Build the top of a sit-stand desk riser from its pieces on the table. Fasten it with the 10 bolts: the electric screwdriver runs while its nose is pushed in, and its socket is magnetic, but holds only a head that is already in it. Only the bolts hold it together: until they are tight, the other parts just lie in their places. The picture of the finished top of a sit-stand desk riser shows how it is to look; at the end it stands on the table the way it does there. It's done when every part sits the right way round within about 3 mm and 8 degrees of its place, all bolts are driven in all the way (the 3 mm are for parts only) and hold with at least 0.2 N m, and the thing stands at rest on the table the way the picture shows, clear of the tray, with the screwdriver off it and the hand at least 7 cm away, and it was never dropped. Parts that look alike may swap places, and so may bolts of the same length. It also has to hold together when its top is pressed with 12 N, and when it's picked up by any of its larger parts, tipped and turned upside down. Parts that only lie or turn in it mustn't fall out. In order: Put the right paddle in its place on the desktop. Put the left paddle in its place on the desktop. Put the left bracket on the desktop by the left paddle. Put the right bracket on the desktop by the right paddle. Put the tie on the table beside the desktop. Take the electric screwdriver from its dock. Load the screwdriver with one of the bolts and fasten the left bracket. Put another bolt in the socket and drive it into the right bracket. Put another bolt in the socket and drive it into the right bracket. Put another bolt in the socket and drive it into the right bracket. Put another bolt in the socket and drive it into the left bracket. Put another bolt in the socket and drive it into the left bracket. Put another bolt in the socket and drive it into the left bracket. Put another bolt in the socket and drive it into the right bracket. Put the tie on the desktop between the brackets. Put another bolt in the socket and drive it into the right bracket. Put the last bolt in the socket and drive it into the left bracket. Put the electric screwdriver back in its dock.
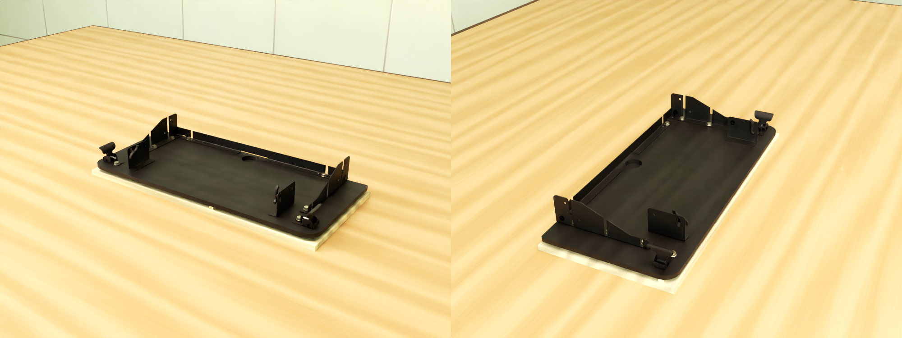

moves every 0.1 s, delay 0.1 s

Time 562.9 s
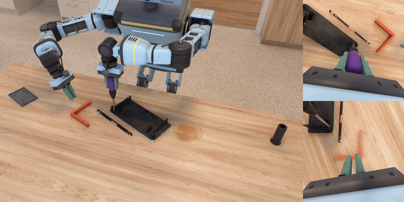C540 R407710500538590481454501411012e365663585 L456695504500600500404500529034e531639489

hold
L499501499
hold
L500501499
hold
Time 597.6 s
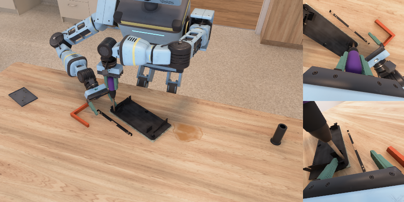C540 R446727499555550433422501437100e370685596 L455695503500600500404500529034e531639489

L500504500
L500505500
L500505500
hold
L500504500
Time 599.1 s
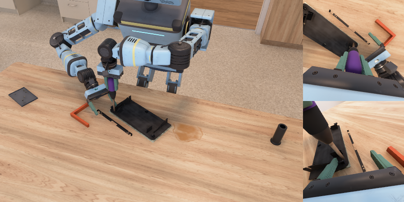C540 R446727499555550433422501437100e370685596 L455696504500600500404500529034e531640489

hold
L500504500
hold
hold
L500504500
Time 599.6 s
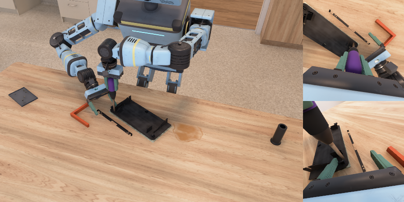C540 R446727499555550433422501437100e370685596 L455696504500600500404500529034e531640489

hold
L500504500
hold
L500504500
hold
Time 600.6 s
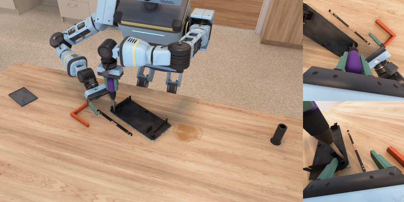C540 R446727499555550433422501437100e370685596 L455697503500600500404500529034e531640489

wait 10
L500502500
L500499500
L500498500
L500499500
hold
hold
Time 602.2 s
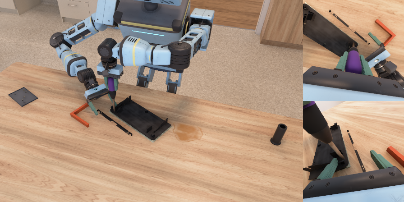C540 R446727499555550433422501437100e370685596 L455696503500600500404500529034e531639489

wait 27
R500500501
R502498504
R503496507
R501494512
R497494517500500500503
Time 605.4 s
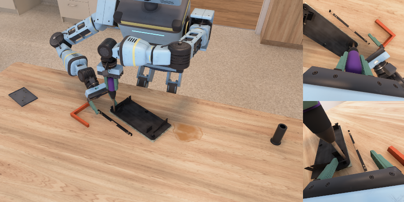C540 R447726501555550433422501437100e370685597 L455696503500600500404500529034e531639489

R491494522
R488494524500498500473
R499494519501493501500
R513494512501490501460
R519497508501490501500
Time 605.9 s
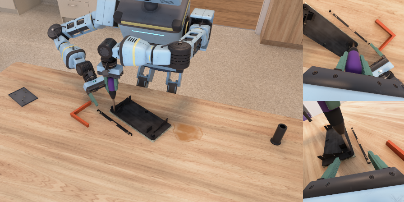C540 R444723512557551436425501434078e366675605 L455696504500600500404500529034e531639489

R517500506501491501465
R515500506501491500500e499497488
R515501506501492500470
R516502506500492501500
R517504507500490500485
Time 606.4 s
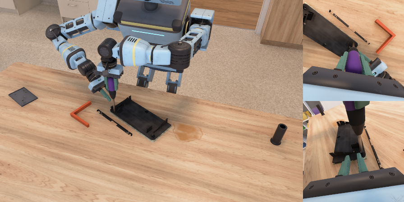C540 R453722516567553447437501422015e366674599 L455696503500600500404500529034e531639489

R521508508501488500500
R524512510500487500500
R517514507500491500500
R507514503500496500500
R502509501
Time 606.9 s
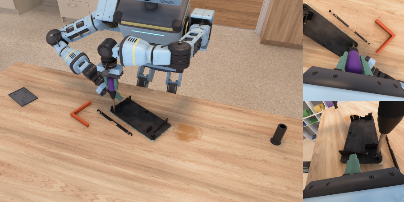C540 R464727520576553461454501411000e368679592 L455696503500600500404500529034e531639489

hold
hold
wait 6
R500501500
hold
R500502500
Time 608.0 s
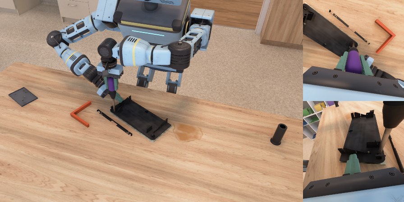C540 R464730520576553462455501411000e369680592 L455696503500600500404500529034e531639489

R500502500
hold
R500503501
R500500500 L500499500
hold
hold
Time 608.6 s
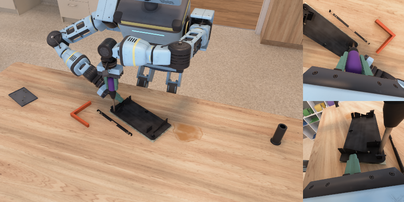C540 R464730520576553462455501411000e369680592 L455696504500600500404500529034e531639489

hold
hold
hold
hold
hold
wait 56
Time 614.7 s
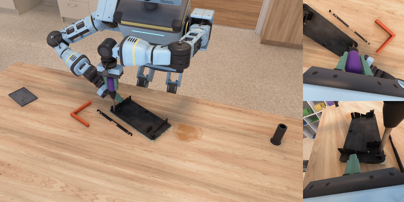C540 R464730520576553462455501411000e369680592 L455696503500600500404500529034e531639489

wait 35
R500501501 L500498500
R500503501 L500496500
L500492500
L501488499
L502482498
L503473496500500501500
R500504500501500501500 L505469489502500503500
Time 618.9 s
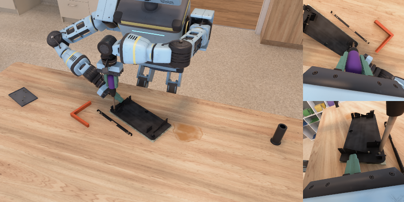C540 R464730520576552462455501411000e369680592 L456691503500600500404500529034e531637489

L511473477504500507500
L516479466505500510500
L517485464505500511500
R499502501 L514490469505500510500
R499498501 L510495477504500507500
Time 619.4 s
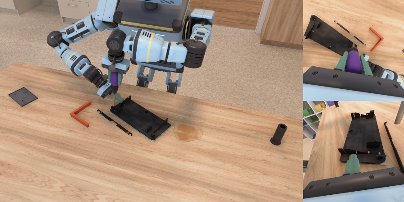C540 R465730520576552462455501411000e369680592 L462678490486599507406485529034e546635484

R495492501500499502500 L506498484502500504500
R487485501499498504500 L504500491501500502500
R475486502498497507500 L502500496501500502500
R462491502496495511500 L501500498
R454495502496493513500 L501499498
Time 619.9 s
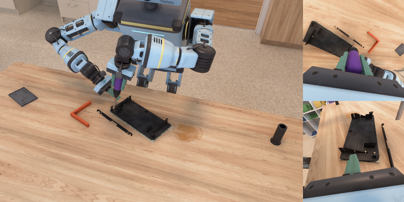C540 R458725521574557463457497410000e366675595 L466677482478597511407475528034e553638482

R451497503496492514500
R451497503497492514500 L500499499
R451498503497491513500
R451500503497491513514
R451501504497491514507
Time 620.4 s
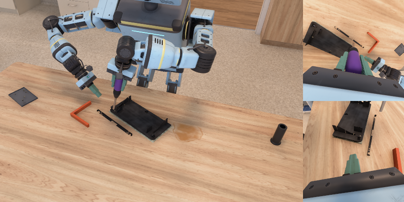C540 R432723522562571468474481405000e363662605 L466677481477597511407475528034e554639482

R451500504498491514500
R451499503498490513500
R452500502498490513500
R451500503499490513500
R450500504500490512504
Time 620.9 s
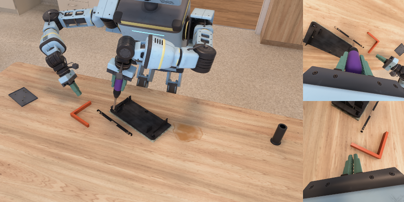C540 R405723523548584474497472404004e362656610 L466677481477597511407475528034e553639482

R450501504500489512500
R450502504500489512500
R450503503500489512500
R451503503501489512503e499498494
R451503504501488512500
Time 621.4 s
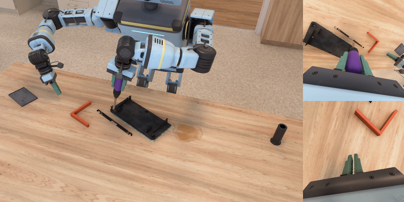C540 R377723525532593482523474406006e362655611 L466677481477597511407475528034e553639482

R450502504501488512500
R450504505502489512500 L500499500
R450504504503489511500
R449504503503488511500
R451505503503488511500
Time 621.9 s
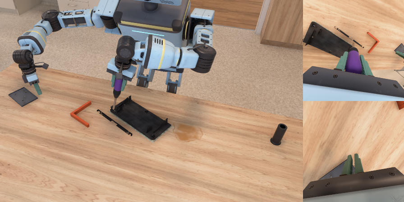C540 R349725527515598490548484414008e362656606 L466677481477597511407475528034e553639482

R452506505503488511500
R458507504503490509500
R468507502503493507500
R481505501502495505500
R492502500
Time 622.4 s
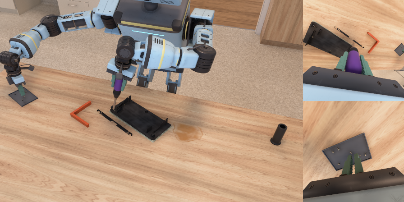C540 R326728529500600497566498425008e362660598 L466677481478597511407475528034e553639482

hold
hold
hold
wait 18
R500501500
R501504500500497500500
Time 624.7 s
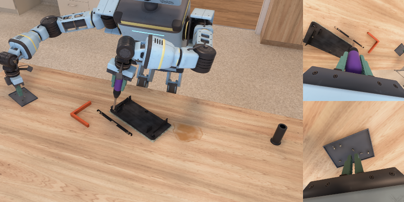C540 R324729529498600498567500426008e362660597 L466677481477597511407475528034e553639482

R503509500500495500500
R504510500500496500500
R502508500500497500500
R501507500
R500506500
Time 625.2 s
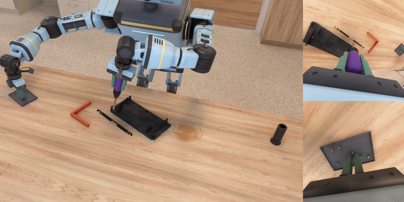C540 R325733529498600498572500431008e363661597 L466677481477597511407475528034e553639482

R500504500
R500502500
R500501500
R500501500
R500501500
R500501500500500500503
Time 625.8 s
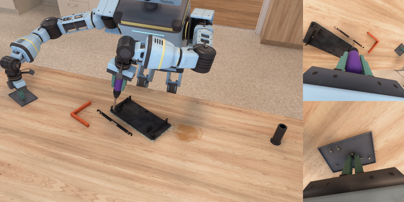C540 R325735529498600498572500431008e363662596 L466677481477597511407475528034e553639482

R500501500500500500503
R499501500500500500496
hold
R500501500
R500501500500500500495
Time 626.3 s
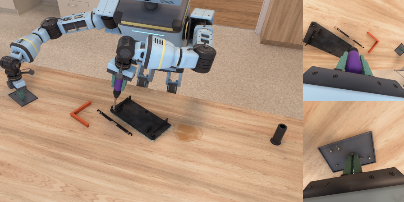C540 R325735529498600498572500431004e363662596 L466677481477597511407475528034e553639482

hold
hold
hold
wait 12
R502496499500501500500 L500500500
R506489498499502499500 L501501500
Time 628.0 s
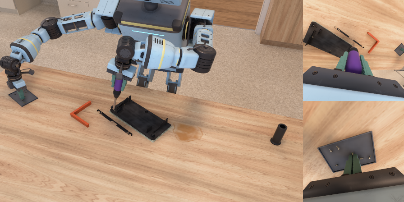C540 R325735529498600498572500431002e363662596 L466677481477597511407475528034e553639482

R518486495498505496500
R534489490497509493500e499492507
R543492487497512491500
R546493485496513489500
R547495484497512489500
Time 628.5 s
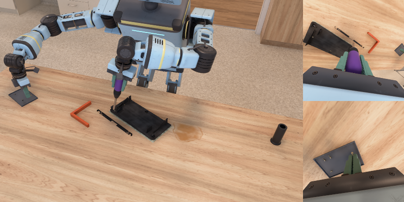C540 R338729525506600494562491422002e362659599 L466678481477597511407475528034e554638482

R546495484497512489500
R548495484497513488500
R548495485498513488500
R548495485499512488500
R548494485499512488500
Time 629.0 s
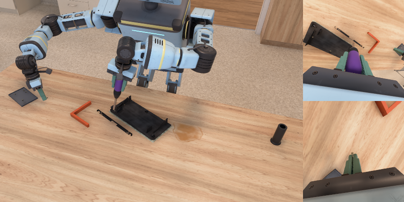C540 R364726517524596485538477410002e362660600 L466678481478597511407475528034e554639482

R548494485499512488500
R548494485500512488500e500502493
R548494485501511488500
R547493485501511487500
R547495485501511487500
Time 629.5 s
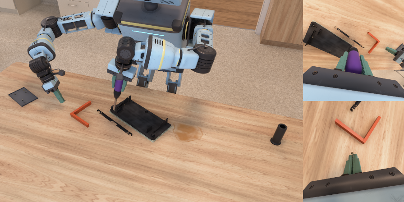C540 R391723508541589478511471405002e363662597 L466678481478597512407475528034e554639482

R547496484501511487500
R547496484502511487500
R546495485502510486500
R546496487502510486500e505509486
R546497487503510486500
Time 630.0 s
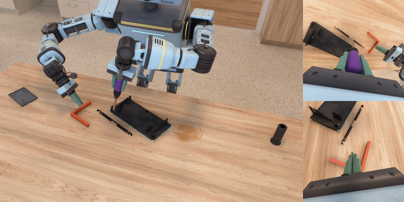C540 R417721500557577471484476404002e365668590 L466678481478597511407475528034e554639482

R546497486503509486500
R545497485504508486500
R544496485504508487500
R543497486504508487500
R537498488503506489500e509511483
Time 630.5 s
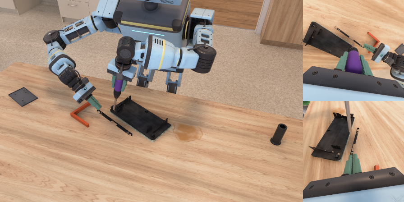C540 R442719492570563465463490408002e369675580 L466678481478597511407475528034e554639482

R527498491503504492500
R516498494502503494500
R509499498
R504500499500501499500
R502500499
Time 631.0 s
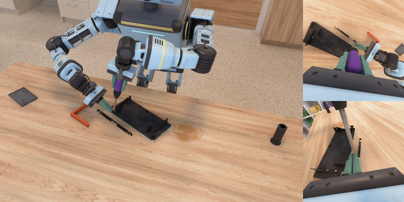C540 R455718488575554463455500411002e373680573 L466678481477597511407475528034e554639482

R501500500
R501500500500500499500
hold
hold
hold
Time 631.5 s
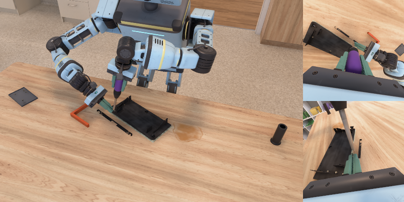C540 R456718488576553462455501411002e374680573 L466678481477597511407475528034e554639482

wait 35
L500499503
L499499506
L498499506
L499500503
L500501501
L500502500
